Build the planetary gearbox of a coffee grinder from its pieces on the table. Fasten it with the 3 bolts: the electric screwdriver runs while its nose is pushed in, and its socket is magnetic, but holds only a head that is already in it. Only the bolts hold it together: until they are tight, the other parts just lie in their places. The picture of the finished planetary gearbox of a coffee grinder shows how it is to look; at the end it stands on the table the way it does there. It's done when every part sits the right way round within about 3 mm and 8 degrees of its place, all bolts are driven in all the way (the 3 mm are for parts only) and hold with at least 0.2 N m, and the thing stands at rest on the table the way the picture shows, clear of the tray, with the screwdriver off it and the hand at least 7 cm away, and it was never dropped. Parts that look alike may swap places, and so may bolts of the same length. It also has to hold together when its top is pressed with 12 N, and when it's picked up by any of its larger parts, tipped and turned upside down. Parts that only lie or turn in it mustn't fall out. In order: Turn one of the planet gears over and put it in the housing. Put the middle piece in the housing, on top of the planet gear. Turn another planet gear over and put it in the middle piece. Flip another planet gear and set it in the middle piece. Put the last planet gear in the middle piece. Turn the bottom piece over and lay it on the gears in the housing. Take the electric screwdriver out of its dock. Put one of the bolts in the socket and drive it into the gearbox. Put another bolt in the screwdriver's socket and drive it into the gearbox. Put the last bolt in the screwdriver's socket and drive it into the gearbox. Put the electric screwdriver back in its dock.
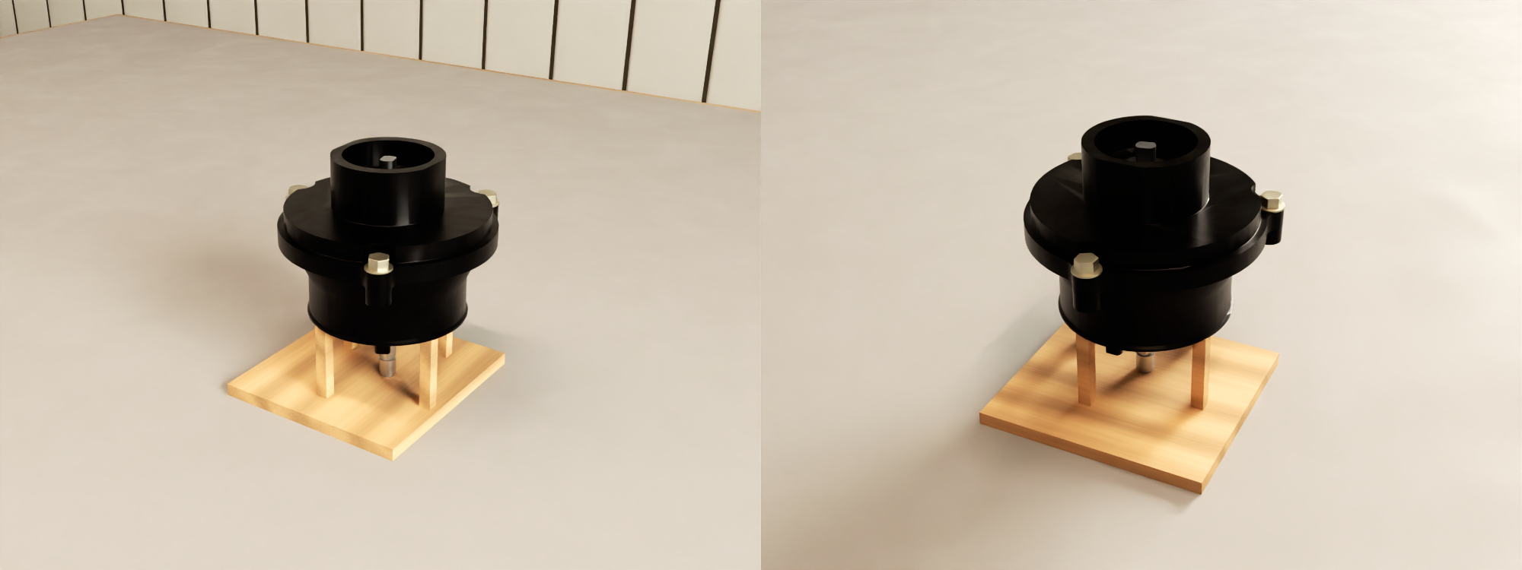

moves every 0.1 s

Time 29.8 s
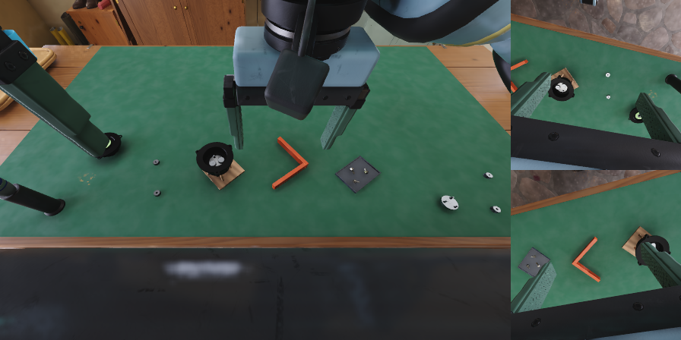C559 R509548290500600499400500498110e581520298 L449531273501600500400501498110e382514273 E500559

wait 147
L500501501
L499505502500499500500e496501497
L497510504499498500500e492501492
L494518507498496499500e486502487
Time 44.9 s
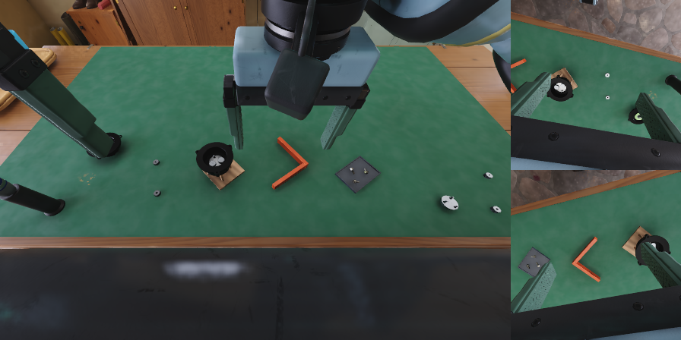C559 R509548290500600499400500498110e581520298 L449533274500600499400500497110e380514272 E500559

L492525510498495498500e482504482
L490532513497494498500e481507480
L488537515497493499500
L488537516497492498500e486521488
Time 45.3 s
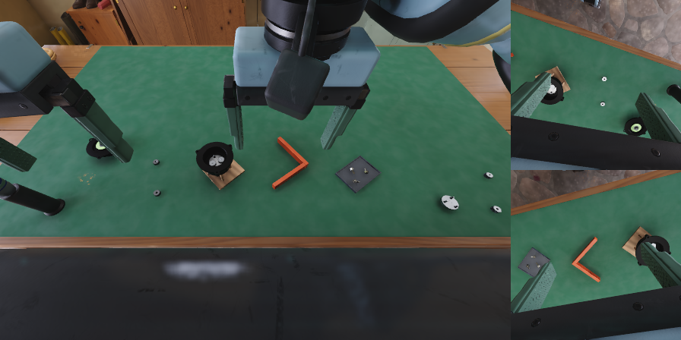C559 R509548290500600499400500498110e581520298 L444547280503600495401502487110e373518265 E500559

L487539516497492498460
L487539516497492499460
L487539516497492499460
L488540516496492499460e492517491
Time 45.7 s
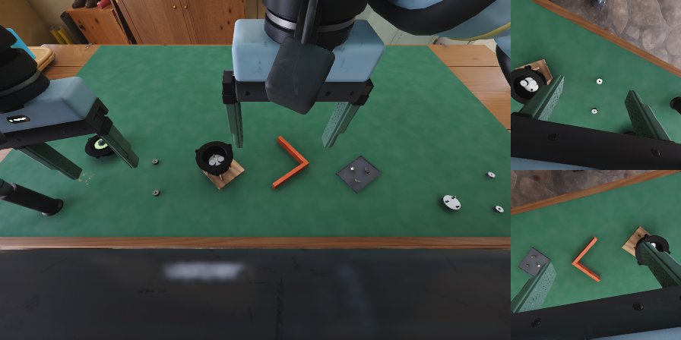C559 R509547289500600499400500498110e581520298 L439563287506599490403504475073e368527260 E500559

L488539516496493499460
L488538516497493499473
L488538516497492499500
L488538517496492499500
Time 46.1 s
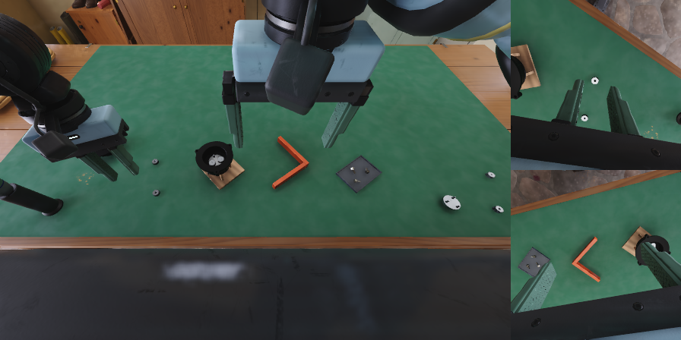C559 R509547289500600499400500498110e581520298 L433581293509598485407503464031e366534257 E500559

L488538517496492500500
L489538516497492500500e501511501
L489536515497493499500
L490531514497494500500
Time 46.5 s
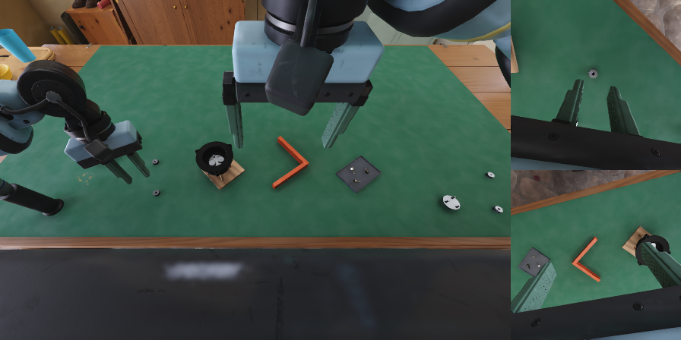C559 R509547289500600499400500498110e581520298 L428598301513597480412502453031e366540258 E500559

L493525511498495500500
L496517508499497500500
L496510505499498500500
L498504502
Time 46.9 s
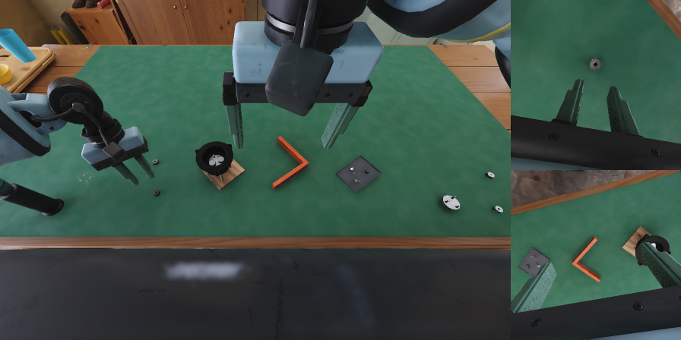C559 R509547289500600499400500498110e581520298 L425606304514597478414500448031e367543259 E500559

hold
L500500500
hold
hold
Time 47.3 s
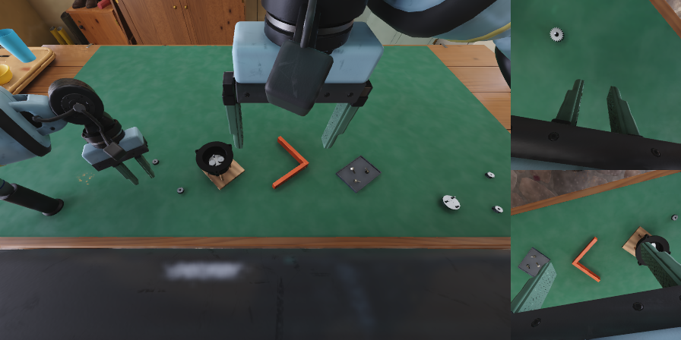C559 R509547289500600499400500498110e581520298 L425606305514597478414500448031e367543259 E500559

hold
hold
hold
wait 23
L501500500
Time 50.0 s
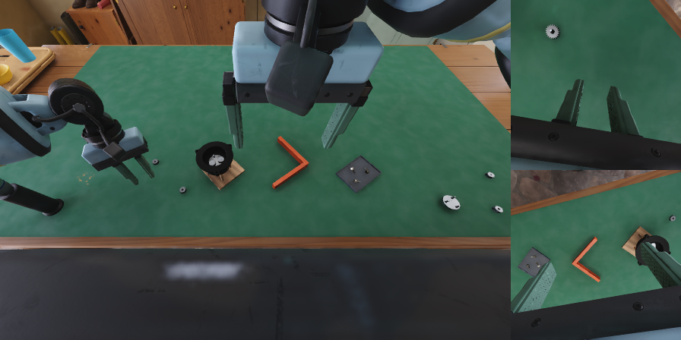C559 R509547289500600499400500498110e581520298 L425606304514597478414500448031e367543259 E500559

L505500500500498500500
L510500500500494500500
L517500499500489500500
L524500499500486500500
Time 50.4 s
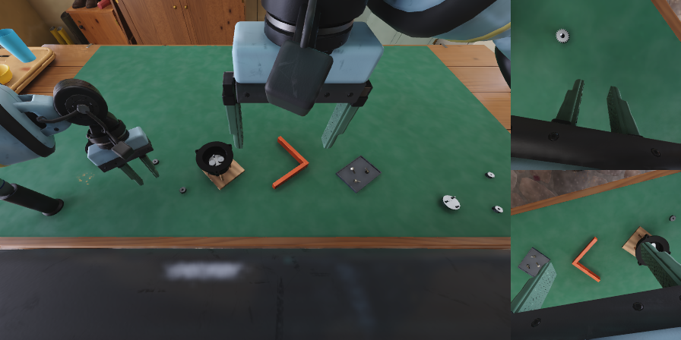C559 R509547289500600499400500498110e581520298 L430606304516597479420500441031e368544261 E500559

L527500500500484500500
L527500501500484500500e508499509
L521500501500488500500
L513501501500492500500
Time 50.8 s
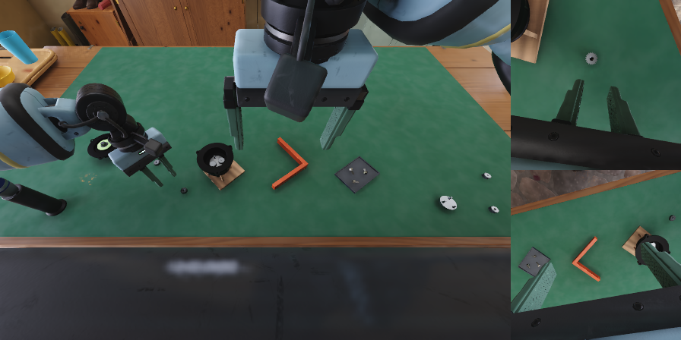C559 R509549290500600500400500498110e581521299 L441608306520597483434500424031e371546265 E500559

L506502500
L502499500
hold
hold
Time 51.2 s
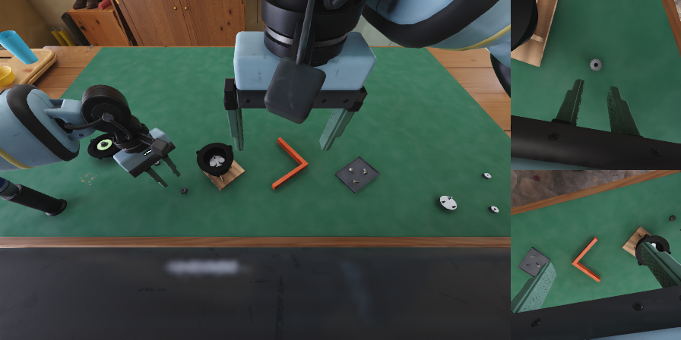C559 R509549290500600499400500498110e581521299 L442608305520597483437500422031e372547266 E500559

hold
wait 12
L502501499500496498500
L504503498499492496500
L507505496497486493500
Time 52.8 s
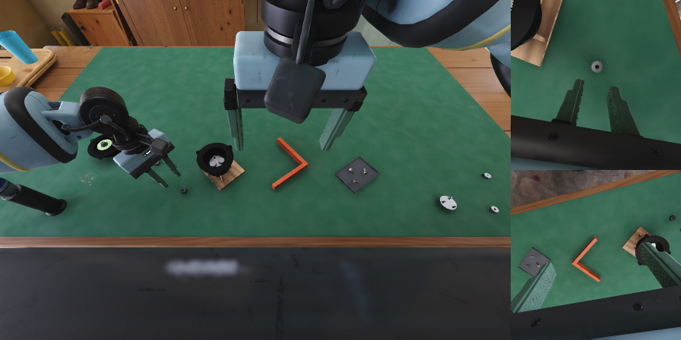C559 R509549290500600499400500498110e581521299 L443609305524596484442501419031e371547265 E500559

L511507494495479490500
L513508493495475489500
L514509493495475489500
L511509495496481491500
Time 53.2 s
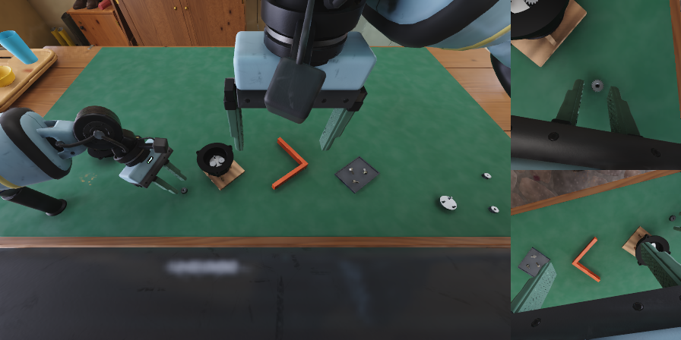C559 R509549290500600499400500498110e581521299 L449612302543589489473502404031e367551258 E500559

L506508497497488494500
L503507499499494497500
L501507500500498499500
L500506500
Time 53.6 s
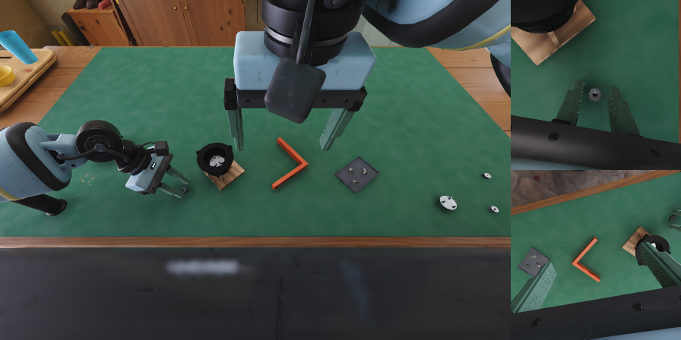C559 R509549290500600499400500498110e581521299 L450615302549587493485500401031e366552256 E500559

L500504500
L500503499
hold
L500501500
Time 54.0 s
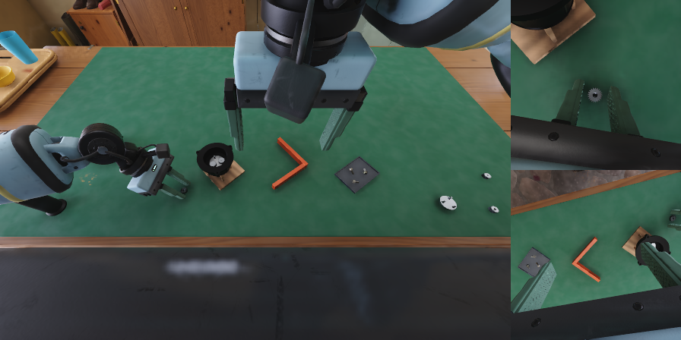C559 R509549290500600499400500498110e581521299 L450617302549587493485500401031e367553256 E500559

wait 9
L500500500500500500495
hold
L500500500500500500495
L500500500500500500495
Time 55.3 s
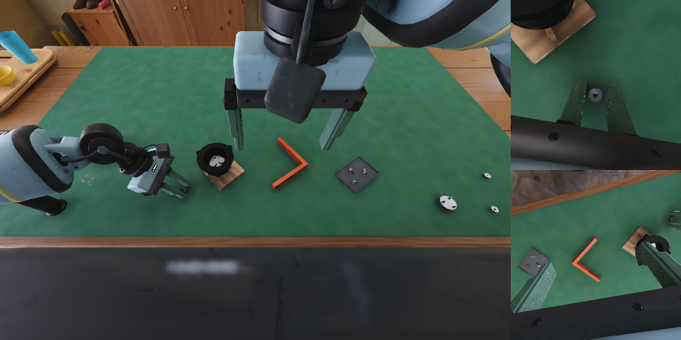C559 R509549290500600499400500498110e581521299 L450617302549587493485500401025e367553256 E500559

hold
L500500500500500500495
hold
L500500500500500500495
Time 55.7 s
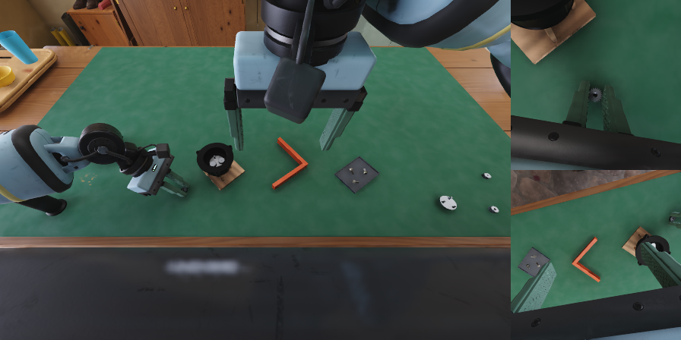C559 R509549290500600499400500498110e581521299 L450617302549587493485500401017e367553256 E500559

hold
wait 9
R501501501500502501500 L500498500
R503502502500505503500e511499497 L500494500
R507505503501509507500e524495492 L501487500500499499500e498493501
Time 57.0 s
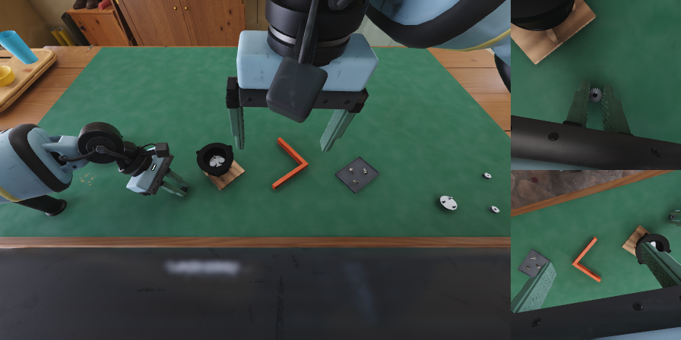C559 R510549290498600499400498502110e583520298 L450615301549587493485500401017e366552256 E500559

R510507505501514511500e535496488 L502479500499498499500
R513509507501519514500 L505470501497494498500
R514513508500523517500 L509465502494489496500
R515514509498525519500 L514462504491483494500
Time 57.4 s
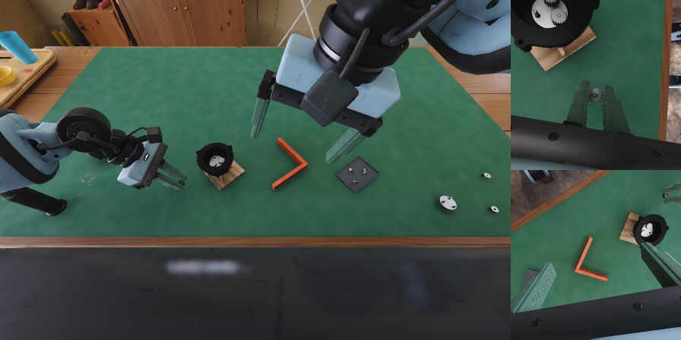C559 R515554293478597504407478529110e601524293 L453604302553584494494496400017e365547255 E500559

R515512509497524520460 L520459506490479492500
R514512509496523520460 L525462506488477490500
R514512510494523520460 L530465507486476489500
R514512510492522520460e538522465 L533469508485476489500
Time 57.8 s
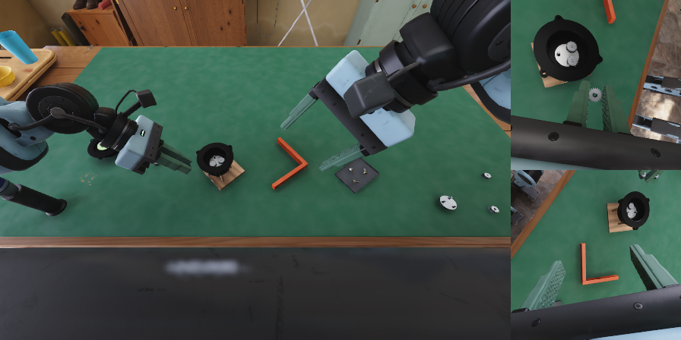C559 R521559298452587510434457562077e620536281 L463587305566575500526477406017e366545258 E500559

R515512510491521521460 L536471509484477489500e509497516
R515510509490520521466 L538475508483479488500
R516510509489519522500 L540477509483479488500
R517512509487517522500 L542481510482479487500
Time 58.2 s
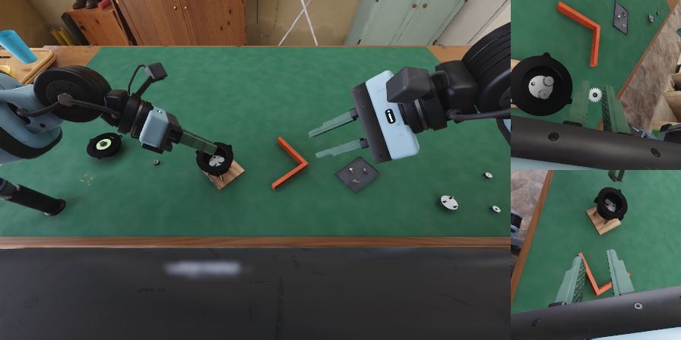C559 R528564302430570516472454584029e634544263 L480575309577563506548449428017e371544266 E500559

R517511509486516522500 L543482511481480487500e519498523
R516511509485515523500 L543485511480482486500
R516511509484513523500 L543487510480483486500
R516510509483512523500 L543490510480483486500
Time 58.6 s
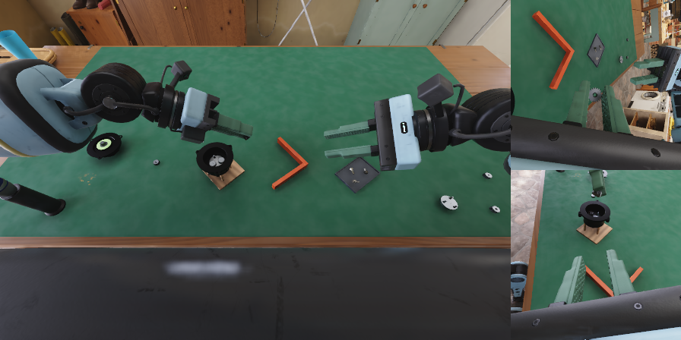C559 R535568306414548519506472596029e642547247 L499568314586549512550422462017e380544276 E500559

R517508510482511524500 L543491510479484485500
R518508510482509524500 L543494510478486485500e528503521
R517509509481507524500 L542498511478487485500
R516509508482505523500 L542500512478488484500
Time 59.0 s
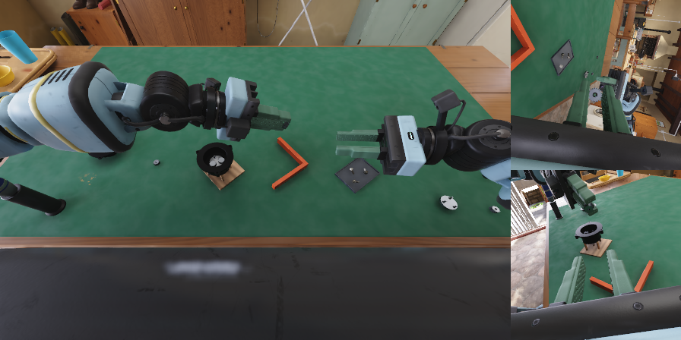C559 R543573311405521522524506597029e644551239 L518565319592533519534406499017e393546286 E500559

R515508507483504521500 L541503511478489484500
R513506506486503517500 L538503509482491487500
R509504504490501512500 L535503506486493490500e535546501
R505502502495500507500 L529503502491495493500
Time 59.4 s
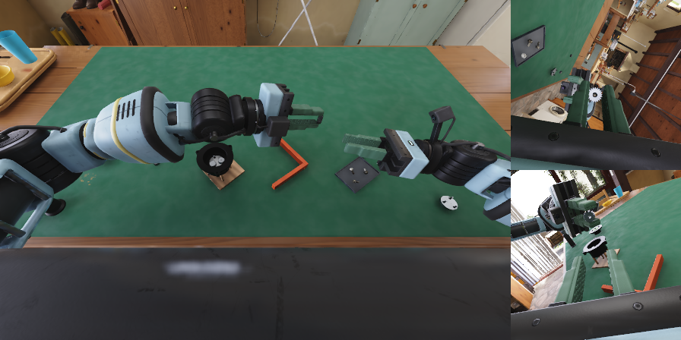C559 R549575314403502524523532592029e643556237 L535566322595520523513405529017e408564289 E500559

R502501501498500503500 L522504499495497496500e524524499
L515502498
L510502498
hold
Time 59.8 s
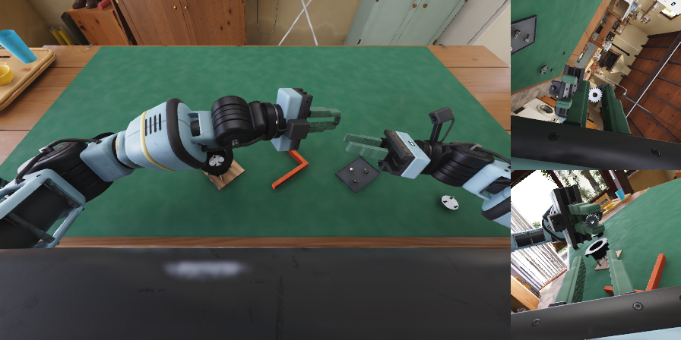C559 R549575314403499524522535591029e643557237 L542567322595517525508406533017e416571289 E500559

hold
L500500500
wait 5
R500499500
R499495503
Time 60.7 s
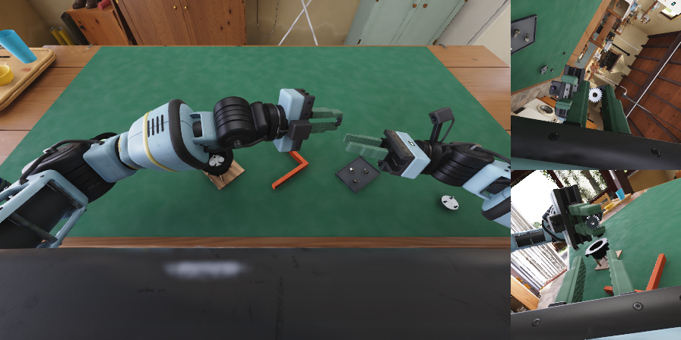C559 R549575314403499524522535591029e643557237 L543567322595517525508406533017e417571289 E500559

R497491506
R495486509e499497508
R494485510
R493487509
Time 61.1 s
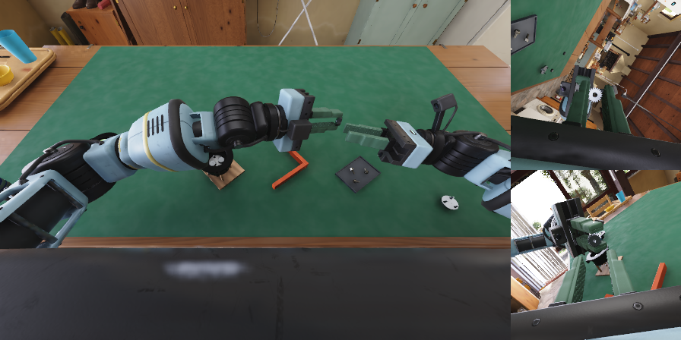C559 R547570317403499524522535591029e642556240 L543567322595517525508406533017e417571289 E500559

R493492506
R493496503
R494499502
R495500502
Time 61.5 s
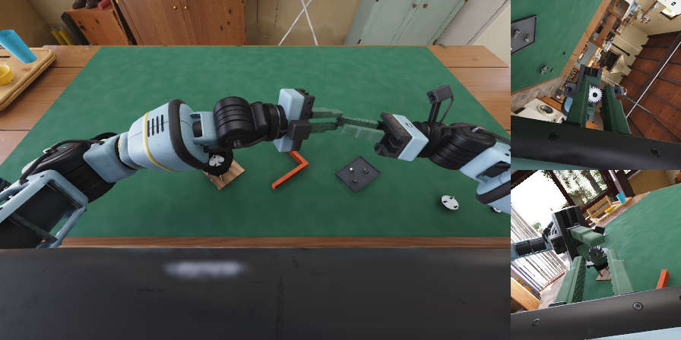C559 R544567319403499524522535591029e641557242 L543567322595517525508406533017e417571289 E500559

R497500501
R498500501
R498500500
hold
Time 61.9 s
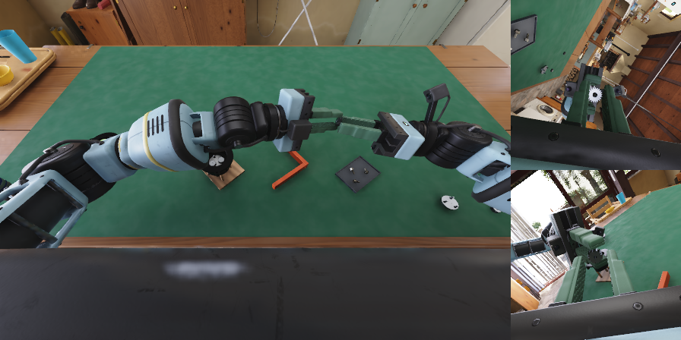C559 R543567319403499524522535591029e641558243 L543567322595517525508406533017e417571289 E500559

hold
hold
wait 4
R500500500500500500495
hold
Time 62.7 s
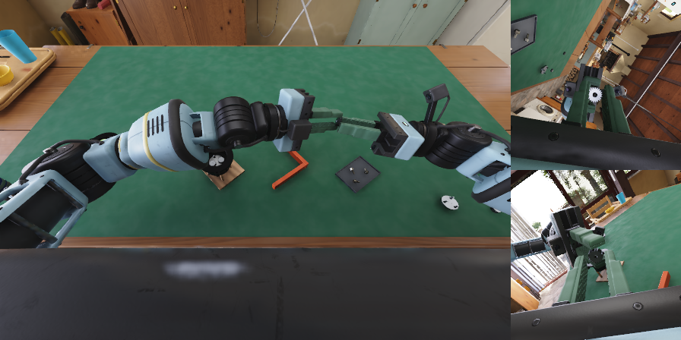C559 R543567319403499524522535591024e641558243 L543567322595517525508406533017e417571289 E500559

R500500500500500500495
hold
R500500500500500500495
hold
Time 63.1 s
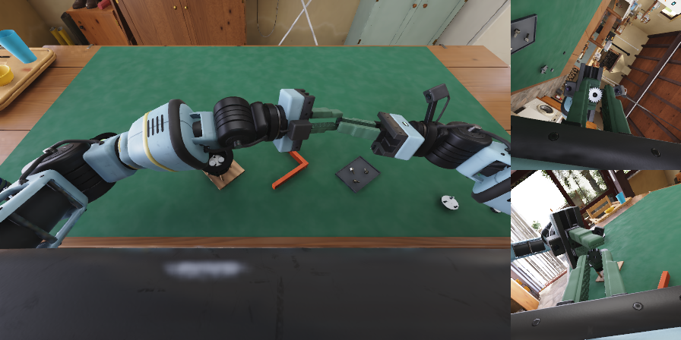C559 R543567319403500524522535591017e641558243 L543567322595517524508406533017e417571289 E500559

hold
hold
R500500500500500500495
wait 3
L500501500500499500515
L500501500500499500510
L500500500500500500500
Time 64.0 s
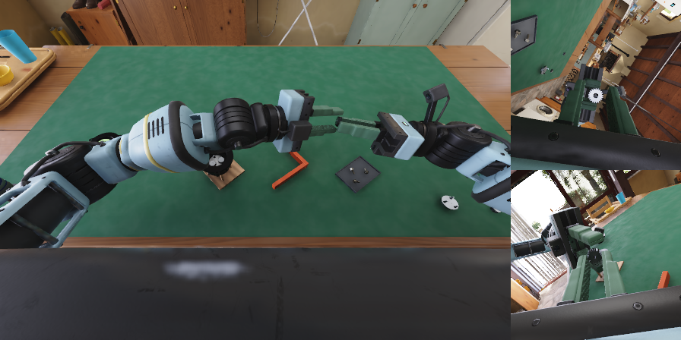C559 R543567319403500524522535591017e641558243 L543567322595517525508406533032e417572288 E500559

hold
hold
hold
hold
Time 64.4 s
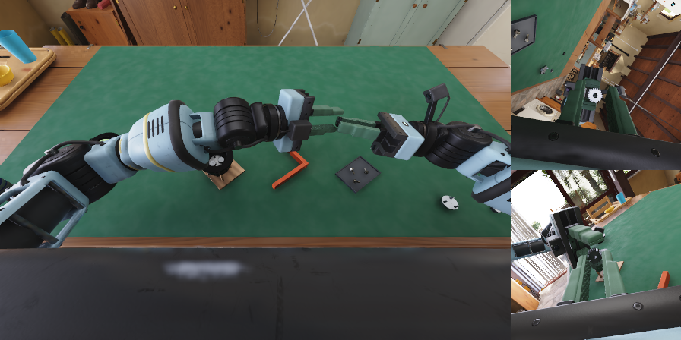C559 R543567319403500524522535591017e641558243 L543567322595517525508406533027e417572289 E500559

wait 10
R502500499 L498500499
R505499499 L496499499
R504501498499500498500 L491498498
R500503498497500496500 L485497496500500501500
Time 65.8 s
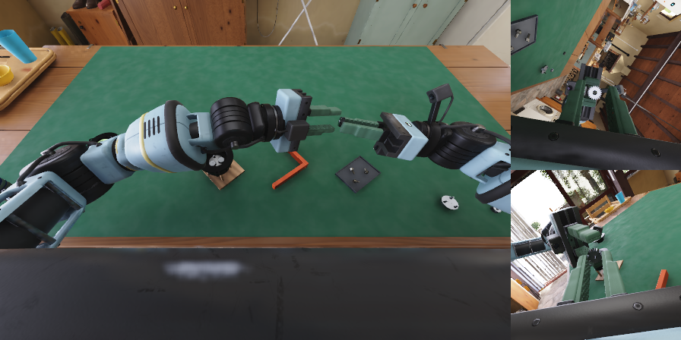C559 R545568319403501524523535591017e641557242 L541566321595517525508406533027e415572288 E500559

R492507498494500491500 L477498495498500502500e477489497
R482510499492501486500 L469499497497500504500
R474511501491501484500 L465501498496500507500
R469512501491501484500 L465502498495499509500
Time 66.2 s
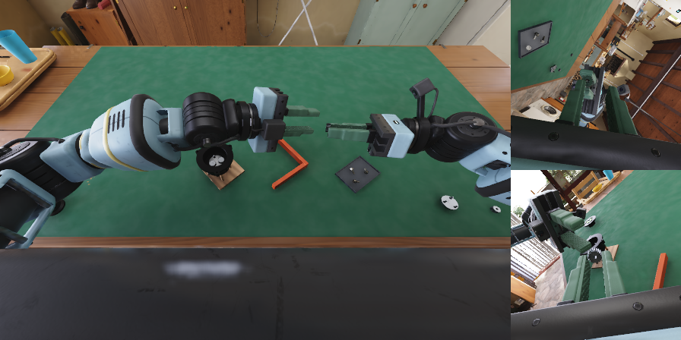C559 R537572318405521523530540587017e641553248 L528566319594524525514408537027e403565286 E500559

R467511501491502484500 L467502498494499509500e472476494
R467511502491502484500 L467502499493499510500
R469511503490502483500 L466502499493499511500
R469511502490503482500e475470543 L464503499493498511500e476477490
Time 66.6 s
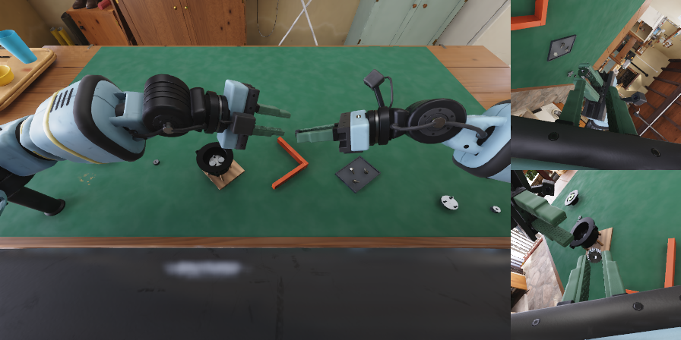C559 R523577319414546520542543580017e633544264 L513567319588540523526415546027e391556283 E500559

R467513502490504481500 L460503500493498512500
R463514502490505479500 L455504501492498514500
R460514503489506478500 L453504500492497515500
R459513503489506477500e437473546 L451502500492497515500
